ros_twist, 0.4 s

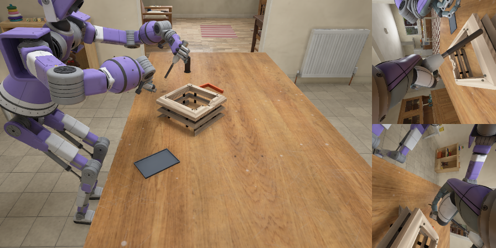R 475 -65 146, 47 45 -76, -74 67 -6, 0, tips 18 39 106, 19 51 108, 7 43 69, -10 41 62. L 654 48 252, 82 -16 -55, 15 99 -7, 0, tips 35 -64 103, 20 -38 68, 6 -37 67, -9 -34 62. Base. Camera 605 -1076 638, 2 83 -56, 100 -2 1

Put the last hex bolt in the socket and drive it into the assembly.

right_twist: {linear: {x: -0.003, y: 0.165, z: -0.058}, angular: {x: 0.31, y: -0.32, z: -0.27}}
right_gripper: {position: 0.000}
right_thumb: {thumb_x: 0.000, thumb_y: 0.000, thumb_z: 0.000}
right_index: {index_x: 0.000, index_y: 0.000, index_z: 0.000}
right_middle: {middle_x: 0.000, middle_y: 0.000, middle_z: 0.000}
right_ring: {ring_x: 0.000, ring_y: 0.000, ring_z: 0.000}
left_twist: {linear: {x: -0.112, y: 0.043, z: -0.018}, angular: {x: -0.27, y: -0.26, z: -0.51}}
left_gripper: {position: 0.000}
left_thumb: {thumb_x: 0.000, thumb_y: -0.003, thumb_z: -0.001}
left_index: {index_x: 0.000, index_y: 0.000, index_z: 0.000}
left_middle: {middle_x: 0.000, middle_y: 0.000, middle_z: 0.000}
left_ring: {ring_x: 0.000, ring_y: 0.000, ring_z: 0.000}
cmd_vel: {linear: {x: 0.000, y: 0.000}, angular: {z: 0.000}}
